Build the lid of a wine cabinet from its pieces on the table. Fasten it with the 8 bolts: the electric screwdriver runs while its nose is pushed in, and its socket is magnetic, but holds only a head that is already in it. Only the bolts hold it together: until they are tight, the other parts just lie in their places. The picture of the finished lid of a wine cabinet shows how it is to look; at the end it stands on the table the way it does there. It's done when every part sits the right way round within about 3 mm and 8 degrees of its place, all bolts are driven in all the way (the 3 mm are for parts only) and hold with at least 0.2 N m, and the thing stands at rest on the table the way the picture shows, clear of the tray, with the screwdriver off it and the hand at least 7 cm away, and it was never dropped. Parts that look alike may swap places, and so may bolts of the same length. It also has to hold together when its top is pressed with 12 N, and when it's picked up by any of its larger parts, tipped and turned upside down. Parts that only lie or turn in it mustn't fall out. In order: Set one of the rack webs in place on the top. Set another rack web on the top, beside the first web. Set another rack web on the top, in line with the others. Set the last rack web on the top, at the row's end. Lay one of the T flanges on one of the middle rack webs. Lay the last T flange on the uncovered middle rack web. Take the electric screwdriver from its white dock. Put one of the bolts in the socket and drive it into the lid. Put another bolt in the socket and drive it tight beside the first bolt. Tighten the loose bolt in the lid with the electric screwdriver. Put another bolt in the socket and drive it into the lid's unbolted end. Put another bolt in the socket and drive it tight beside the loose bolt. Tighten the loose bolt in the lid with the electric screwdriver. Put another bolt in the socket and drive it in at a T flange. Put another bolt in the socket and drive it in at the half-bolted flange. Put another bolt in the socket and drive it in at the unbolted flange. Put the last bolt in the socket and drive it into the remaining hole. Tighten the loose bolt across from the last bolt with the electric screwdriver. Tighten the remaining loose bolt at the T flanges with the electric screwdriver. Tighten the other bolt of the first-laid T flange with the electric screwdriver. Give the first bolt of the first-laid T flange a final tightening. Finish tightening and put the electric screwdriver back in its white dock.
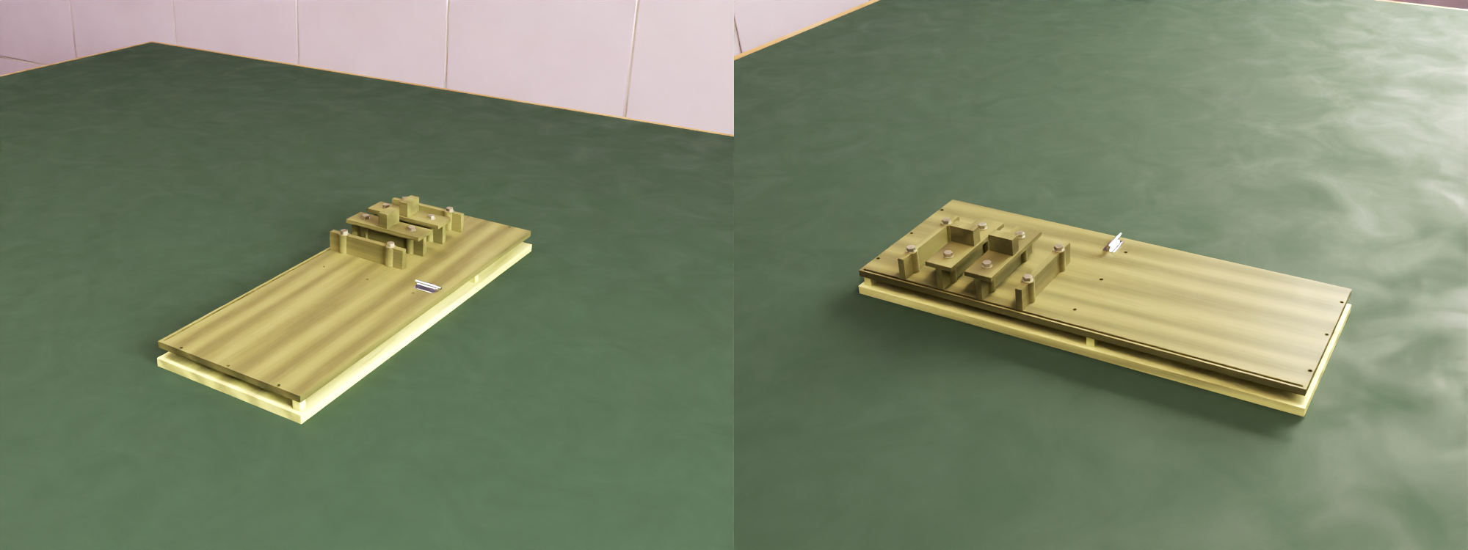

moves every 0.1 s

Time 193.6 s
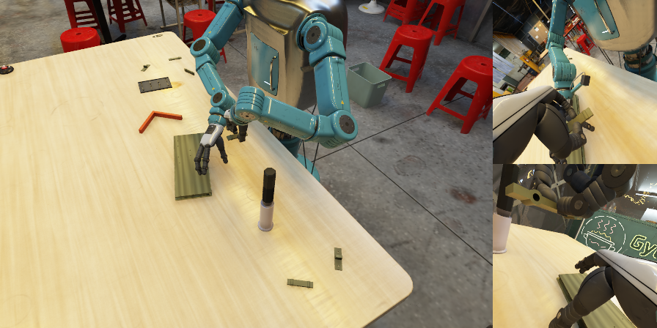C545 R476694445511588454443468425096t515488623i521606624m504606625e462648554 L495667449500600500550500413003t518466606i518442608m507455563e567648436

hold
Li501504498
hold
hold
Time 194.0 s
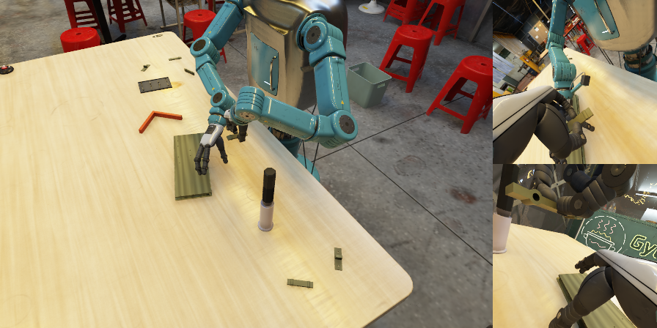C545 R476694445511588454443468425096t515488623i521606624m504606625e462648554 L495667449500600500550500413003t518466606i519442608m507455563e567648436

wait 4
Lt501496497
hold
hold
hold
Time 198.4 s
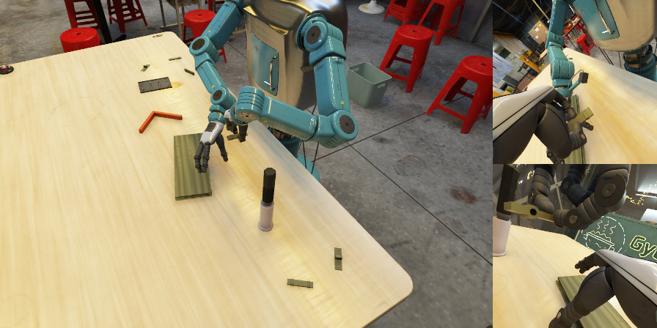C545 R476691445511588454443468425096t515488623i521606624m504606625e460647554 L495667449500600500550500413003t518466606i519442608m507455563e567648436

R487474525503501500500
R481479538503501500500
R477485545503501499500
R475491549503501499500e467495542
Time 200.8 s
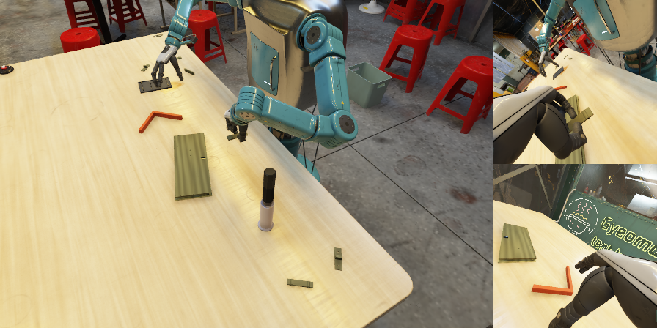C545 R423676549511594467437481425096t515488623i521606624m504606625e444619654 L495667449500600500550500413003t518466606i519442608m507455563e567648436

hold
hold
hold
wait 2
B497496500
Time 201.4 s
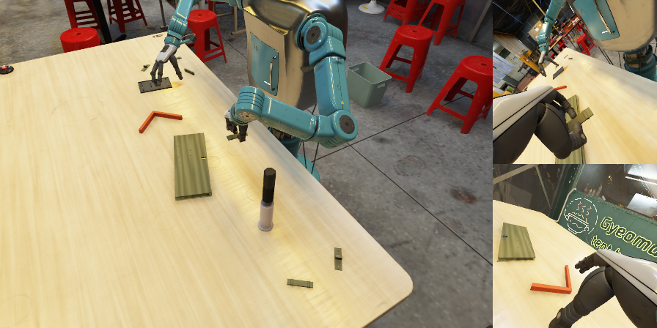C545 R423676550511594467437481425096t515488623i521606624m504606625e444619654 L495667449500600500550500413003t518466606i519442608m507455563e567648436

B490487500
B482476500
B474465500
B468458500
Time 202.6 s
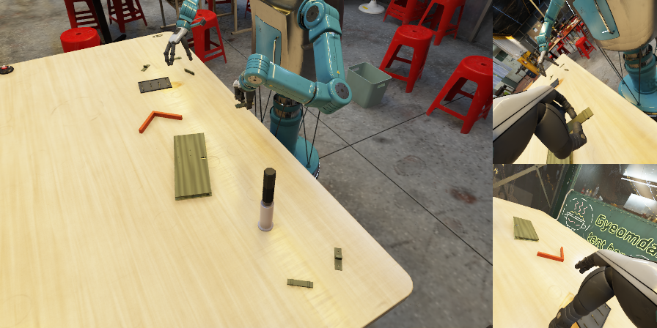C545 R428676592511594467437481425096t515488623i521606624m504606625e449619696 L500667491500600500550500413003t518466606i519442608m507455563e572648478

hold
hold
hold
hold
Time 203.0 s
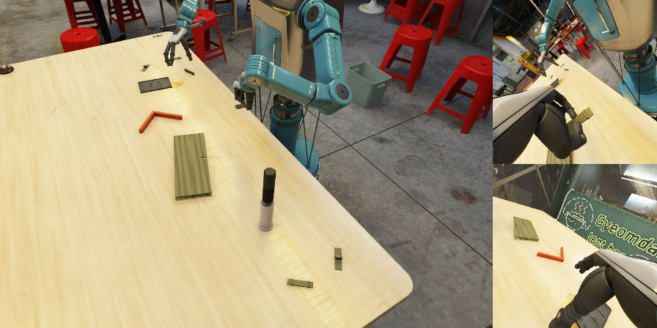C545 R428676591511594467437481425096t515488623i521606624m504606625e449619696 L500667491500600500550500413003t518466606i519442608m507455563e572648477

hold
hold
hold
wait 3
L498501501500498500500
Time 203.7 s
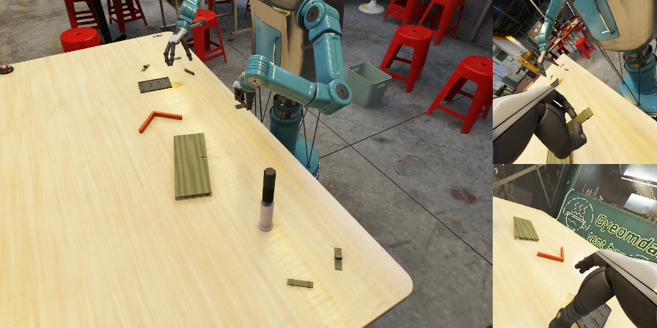C545 R428676592511594467437481425096t515488623i521606624m504606625e449619696 L500667491500600500550500413003t518466606i519442608m507455563e572648478

L494505503500493500500
L490509505500487500500
L488511506500483500500
L487510506500482500500
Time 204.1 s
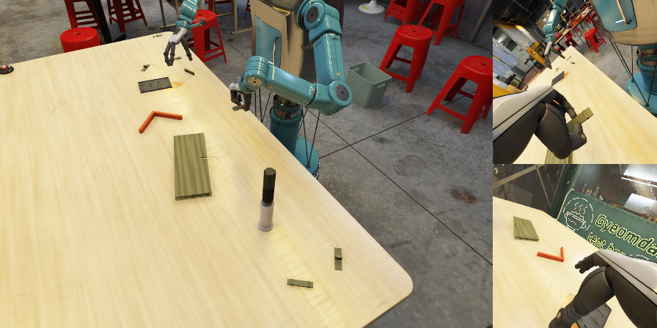C545 R428676591511594467437481425096t515488623i521606624m504606625e449619696 L496670493500600500563500423003t518466606i519442608m507455563e573650479

L487510506500482500500
L487509506500481501500
L487508506500481501500
L487508505500481501500
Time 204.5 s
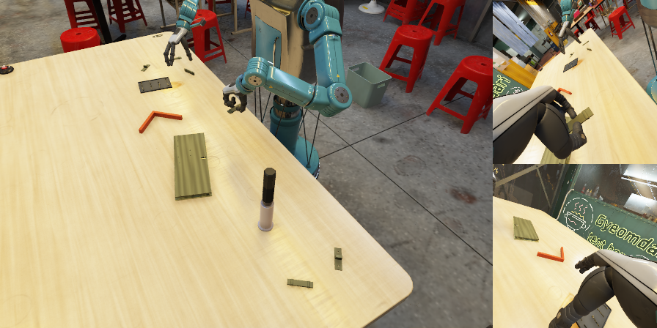C545 R428676591511594467437481425096t515488623i521606624m504606625e449619696 L491674495500600500582500442003t518466606i519442608m507455563e574653481

L488508505500481500500
L488508505500481500500
L488508505500481500500
L489507505500481501500
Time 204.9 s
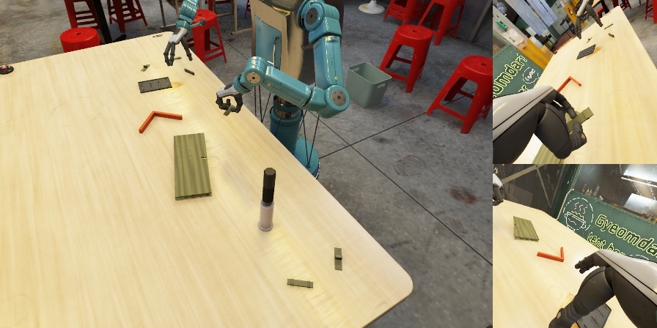C545 R428676591511594467437481425096t515488623i521606624m504606625e449619696 L486678497500600500594500467003t518466606i519442608m507455563e573657483

L490507506500481501500
L490507506500481500500
L489508506500481500500
L490508505500481500500
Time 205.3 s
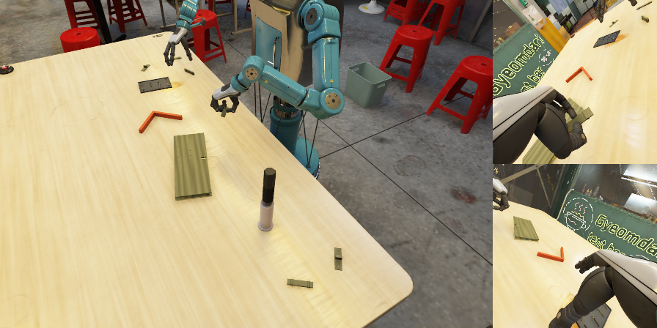C545 R428676591511594467437481425096t515488623i521606624m504606625e449619696 L481681499500600500600500494003t518466606i519442608m507455563e570661487

L491508505500481500500
L491508504500481500500
L491508503499481500500
L491508503499482500500
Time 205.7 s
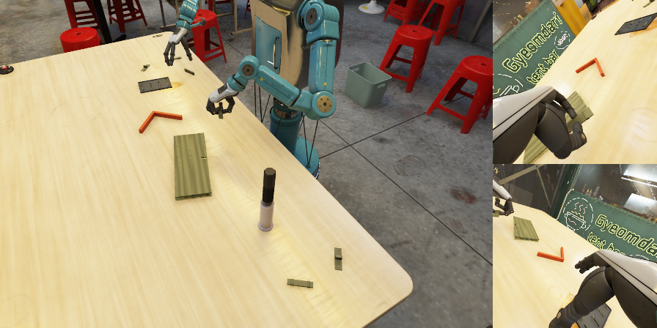C545 R428676591511594467437481425096t515488623i521606624m504606625e449619696 L477684501500600500598500522003t518466606i519442608m507455563e566666492

L490508504500482500500
L490508504500481500500
L491509504500481500500
L492509504499481500500
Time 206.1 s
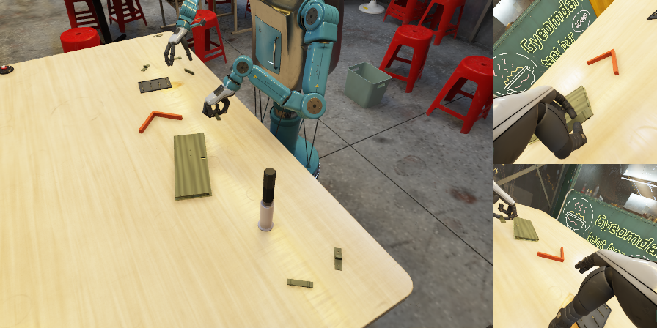C545 R428676592511594467437481425096t515488623i521606624m504606625e449619696 L473688502500600501588500547003t518466606i519442608m507455563e559671498

L492511504499481500500
L492511503500481500500
L493512503500481500500
L495513503500481500500
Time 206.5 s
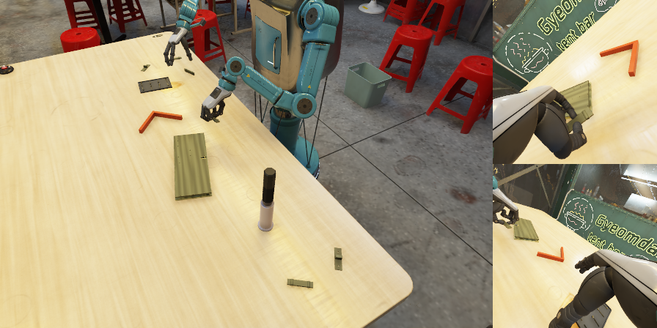C545 R428676591511594467437481425096t515488623i521606624m504606625e449619696 L470692504500600500572500569003t518466606i519442608m507455563e553675506

L496514502500481500500
L497515501500484500500
L498516501499488500500
L499513500499493500500
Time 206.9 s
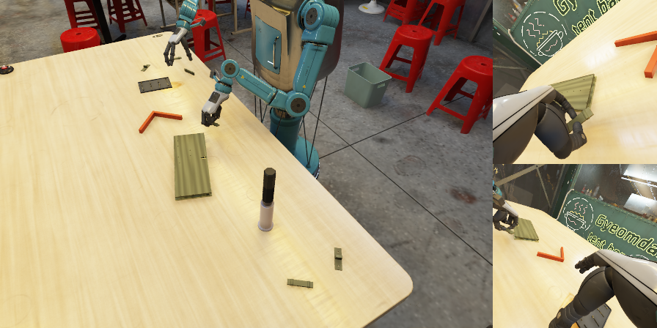C545 R428676591511594467437481425096t515488623i521606624m504606625e449619696 L469698504500600500554500584003t518466606i519442608m507455563e549678512

L500507500
hold
L500500500500500500500
hold
L500500500
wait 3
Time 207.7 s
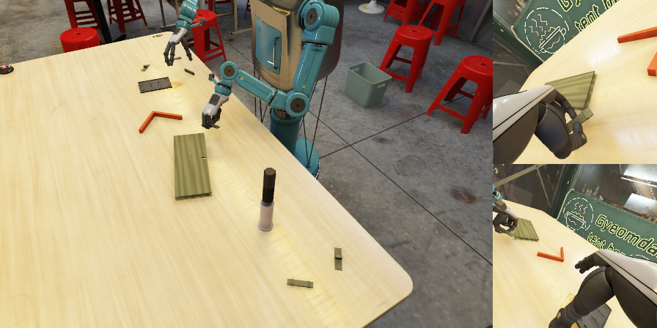C545 R428676591511594467437481425096t515488623i521606624m504606625e449619696 L469700504500600500552500586003t518466606i519442608m507455563e550678513

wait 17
Lt500496498
hold
hold
hold
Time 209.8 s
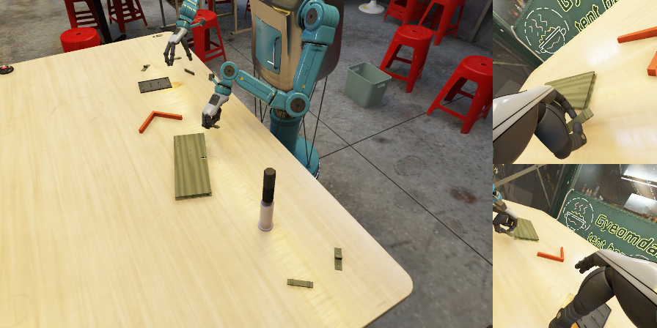C545 R428676591511594467437481425096t515488623i521606624m504606625e449619696 L469700504500600500552500586003t518466606i519442608m507455563e550678513

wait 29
Lt501496497
hold
hold
hold
Lt500496497
hold
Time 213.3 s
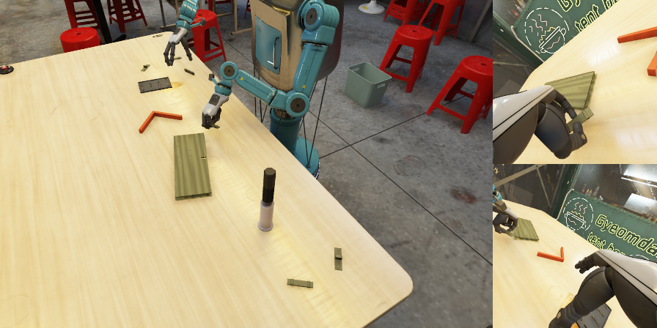C545 R428676591511594467437481425096t515488623i521606624m504606625e449619696 L469700504500600500552500586003t519466606i519442608m507455563e550678513

hold
hold
L500498500
L500492500
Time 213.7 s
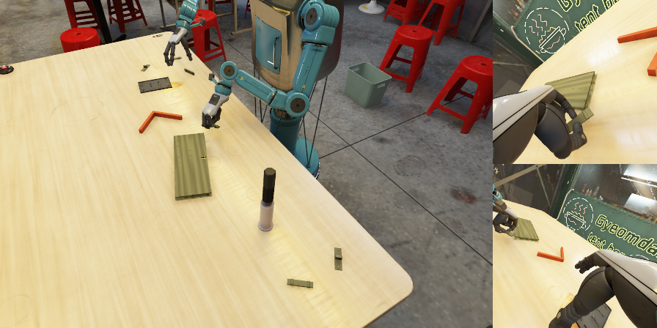C545 R428676591511594467437481425096t515488623i521606624m504606625e449619696 L469700504500600500552500586003t518466606i519442608m507455563e550678513

L497486498
L489483493
L482486487500501500500
L477494482
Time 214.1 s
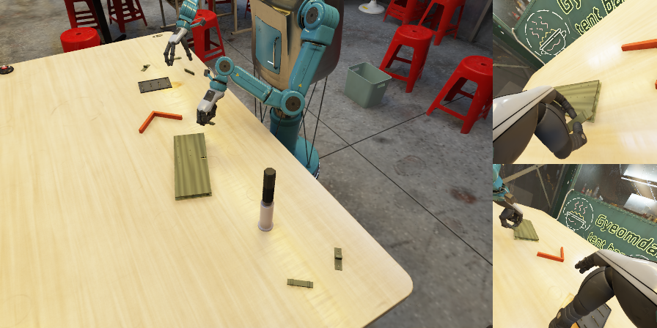C545 R428676592511594467437481425096t515488623i521606624m504606625e449619696 L464694501500600500552500585003t518466606i519442608m507455563e544676511

L478503481
L482510484500501500500
L488514490
L494514495
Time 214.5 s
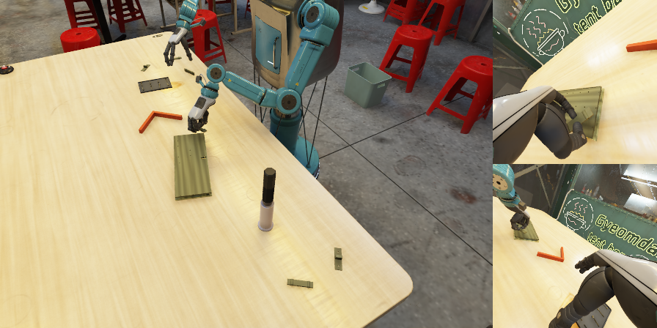C545 R428676591511594467437481425096t515488623i521606624m504606625e449619696 L457698495500600500553500585003t518466606i519442608m507455563e540673510

L498511499
L500506500
hold
hold
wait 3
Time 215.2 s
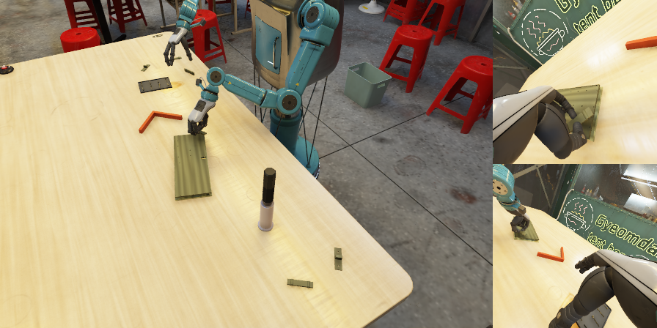C545 R428676591511594467437481425096t515488623i521606624m504606625e449619696 L457700495500600500553500585003t518466606i519442608m507455563e540674511

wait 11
L500501500501500500500
L500503500503502503500
L499506499505504507500
L500508498506505509500
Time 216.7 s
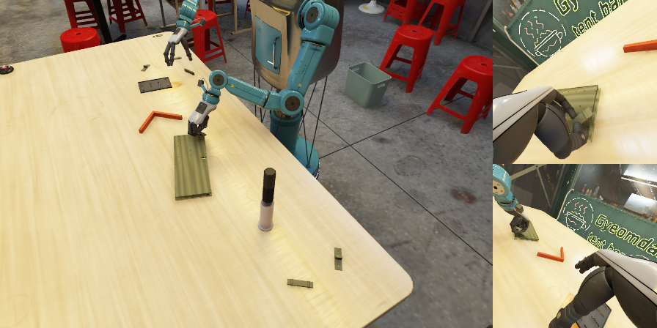C545 R428676591511594467437481425096t515488623i521606624m504606625e449619696 L457702495494600505556499583003t518466606i519442608m507455563e543675511

L500509498505505508500
L500509499503503505500
L500508499
L500505499501500501500
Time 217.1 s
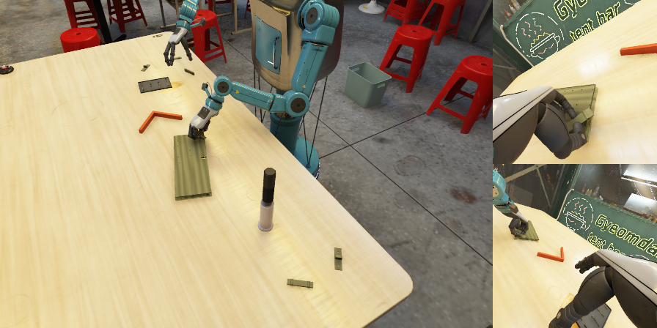C545 R428676592511594467437481425096t515488623i521606624m504606625e449619696 L456705495488599509559500580003t518466606i519442608m507455563e548676510

Lt500497498i500503499
Lt500499499i500501499
Lt500501500i501500500
Lt500502500i500499500
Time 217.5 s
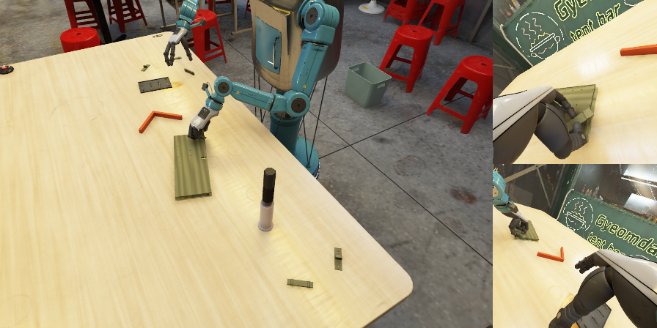C545 R428676592511594467437481425096t515488623i521606624m504606625e449619696 L456705494487599510559500580004t518467606i519441608m507455563e548676510

L501502500t500503500i500498500
Lt500503501i499497500
Lt499505501i499494500m500500501
Lt499508500i499491499m500501505
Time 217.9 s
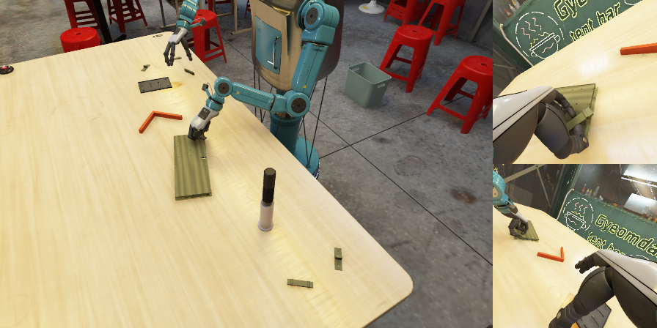C545 R428676591511594467437481425096t515488623i521606624m504606625e449619696 L456705494488599510559500581011t518472607i518436608m507455563e548676510

Lt499505500i499493500m500501506
Lm500500506
Lm500500506
L500494500m500500505
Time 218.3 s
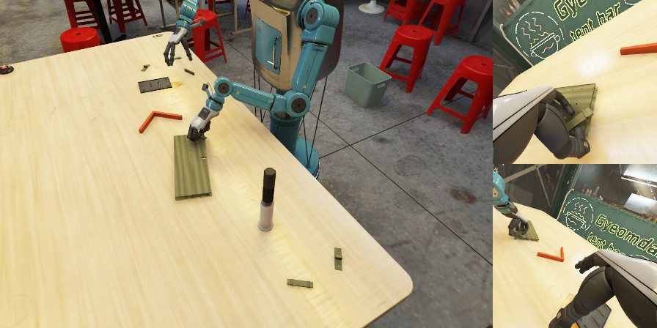C545 R428676591511594467437481425096t515488623i521606624m504606625e449619696 L457705494488599510559499581017t517476606i517431608m507456571e548676510

L500487500
L500482499m500500502e496495493
L500481500
L500486500
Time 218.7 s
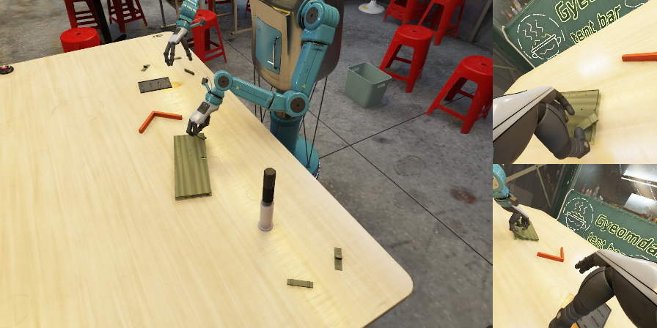C545 R428676591511594467437481425096t515488623i521606624m504606625e449619696 L457698494488599510559500581017t517476606i517431608m507456574e547675508

hold
hold
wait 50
Lt500502503i499497504
Lt501510513i498487514
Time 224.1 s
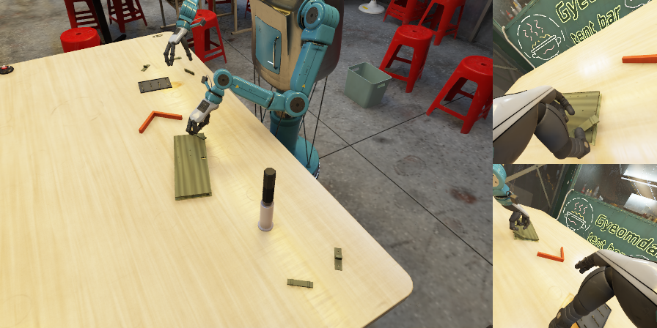C545 R428676591511594467437481425096t515488623i521606624m504606625e449619696 L457698494488599510559500581020t517477609i516428611m507456574e547675508

Lt500523517i498473516
Lt499530513i499471510
Lt499525504i501483502
Lt498513499i501491498
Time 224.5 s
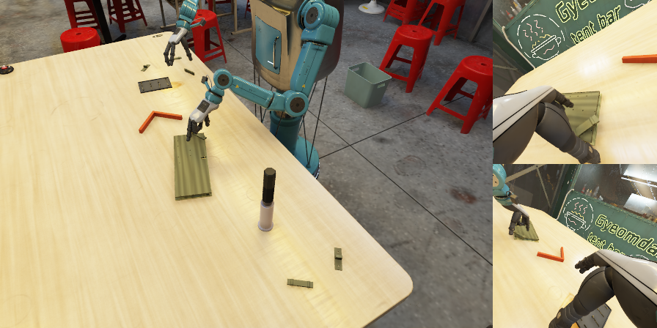C545 R428676591511594467437481425096t515488623i521606624m504606625e449619696 L457698494488599510559500581066t517508624i515399625m507456574e547675508

Lt498506498
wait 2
Lt500501500
hold
L500499500499501500500t500490502i500503501
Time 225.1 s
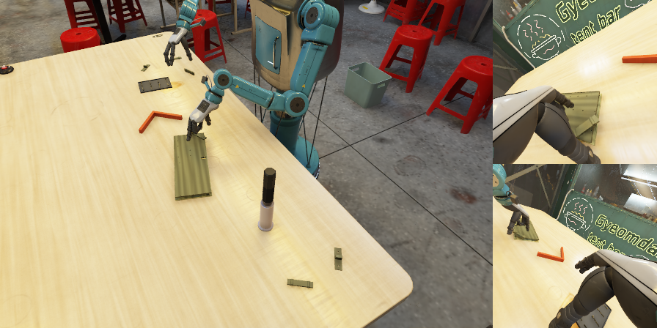C545 R428676591511594467437481425096t515488623i521606624m504606625e449619696 L457698494488599510559500581070t515512623i515398625m507456574e547675508

L500496500497503499500i500504501
L500494501494506499500
L500495502491510499500i500502499
L500497502489513498500t500501500i500502500
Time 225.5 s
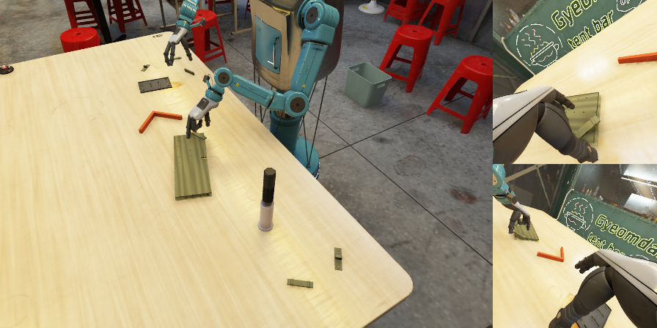C545 R428676592511594467437481425096t515488623i521606624m504606625e449619696 L457696495489599503566505575058t515502625i515403626m507456574e547674506

L500499502488514498500t500490501i500508501m500500499
L500499502488514498500t501478501i501519502m500500497
L500499502488514498500t501473500i501523501
L500499502488514498500t500508499i500492498m499500500
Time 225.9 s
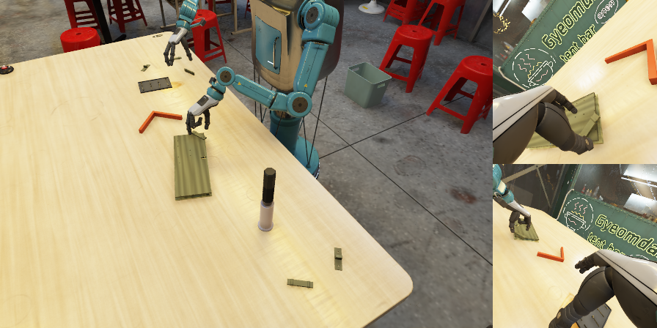C545 R428676591511594467437481425096t515488623i521606624m504606625e449619696 L457695495492599487580514558030t516484626i516421628m507456572e550673503

L500500502488514499500i499484498m500500503
L501499502488514499500m500500503
L501499502488514498500
L501500502488514498500
